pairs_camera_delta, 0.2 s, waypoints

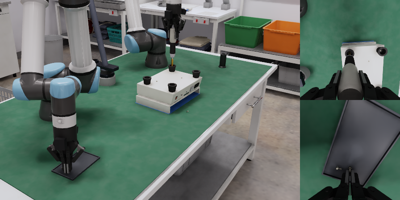R -280 222 1106, -2 96 29, 99 5 -10, 2. L 117 -336 1656, 0 91 42, 77 27 -58, 34. Camera 704, 1 -90 -43

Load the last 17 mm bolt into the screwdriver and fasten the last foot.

R: position x=+0 y=+1 z=+0 rotation rx=+0.1 ry=+0.8 rz=+0.1 grip=-2 | L: position x=-1 y=+4 z=+3 rotation rx=+0.4 ry=-0.2 rz=+0.5 grip=-10
